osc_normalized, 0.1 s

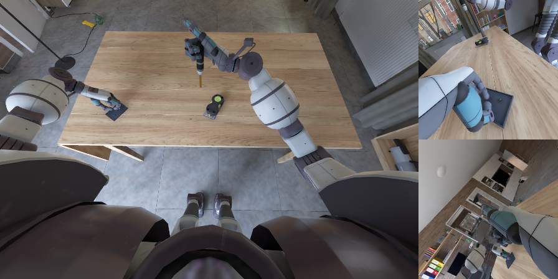R 559 127 1153, -44 90 6, 90 44 0, 0, tips 84 117 98, 32 53 87, 7 51 82. L 555 607 779, -12 -8 -99, -25 97 -4, 0, tips 24 -44 133, 27 -73 135, 9 -55 93. Base. Camera 108 3 1504, 36 2 -93, 6 -100 0

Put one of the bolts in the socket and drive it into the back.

[-0.004, 0.062, 0.001, 0.000, 0.000, 0.000, 1.00, 0.000, 0.000, 0.000, 0.000, 0.000, 0.000, 0.000, 0.000, 0.000, 0.000, 0.000, 0.000, 0.000, 0.000, 0.000, 1.00, 0.000, 0.000, 0.000, 0.000, 0.000, 0.000, 0.000, 0.000, 0.000, 0.000, 0.000, 0.000]
